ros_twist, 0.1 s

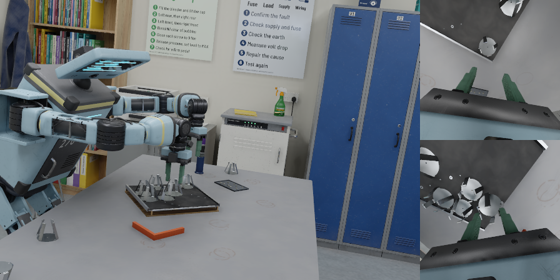R 536 49 131, 0 0 -100, 100 0 0, 43. L 501 334 182, 0 0 -100, -88 48 0, 58. Base. Camera 1172 -1568 649, -29 94 -20, 94 32 11

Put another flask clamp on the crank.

right_twist: {linear: {x: 0.004, y: -0.003, z: -0.041}, angular: {x: 0.00, y: 0.00, z: 0.00}}
right_gripper: {position: 0.033}
left_twist: {linear: {x: 0.000, y: 0.000, z: 0.000}, angular: {x: 0.00, y: 0.00, z: 0.00}}
left_gripper: {position: 0.058}
cmd_vel: {linear: {x: 0.000, y: 0.000}, angular: {z: 0.00}}
